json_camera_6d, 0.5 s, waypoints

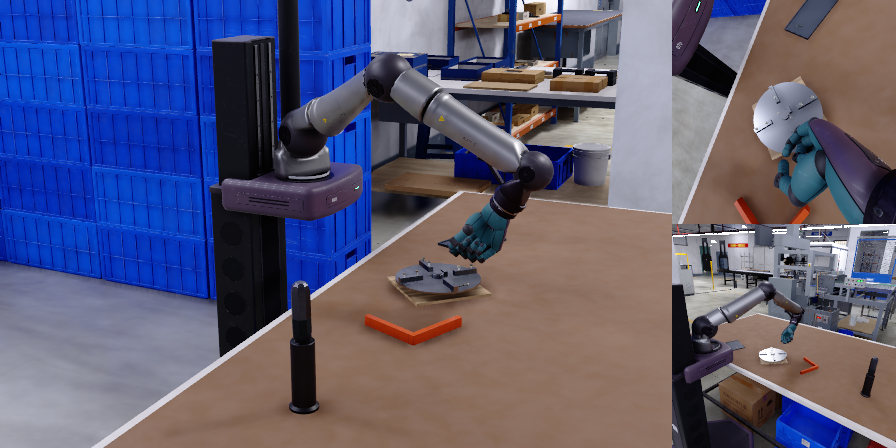R 227 58 1786, -79 61 -6, 22 38 90, 0, tips 17 37 106, 18 58 108, 7 43 74, -10 40 66, -21 39 60. Base. Camera 682, -1 -96 -29
{"arm": {"position": [0.227, 0.058, 1.786], "rotation": [-0.568, -0.699, 0.434, 0.221, 0.378, 0.899], "gripper": 0.000, "thumb": [0.017, 0.037, 0.106], "index": [0.018, 0.058, 0.108], "middle": [0.007, 0.043, 0.074], "ring": [-0.010, 0.040, 0.066], "little": [-0.021, 0.039, 0.060]}, "base": [0.000, 0.000, 0.000]}

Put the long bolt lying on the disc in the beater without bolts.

{"arm": {"position": [0.252, 0.068, 1.809], "rotation": [-0.869, -0.494, 0.012, 0.036, -0.039, 0.999], "gripper": 0.001, "thumb": [0.017, 0.037, 0.106], "index": [0.018, 0.058, 0.108], "middle": [0.007, 0.043, 0.073], "ring": [-0.010, 0.040, 0.066], "little": [-0.021, 0.039, 0.060]}, "base": [0.000, 0.000, 0.000]}
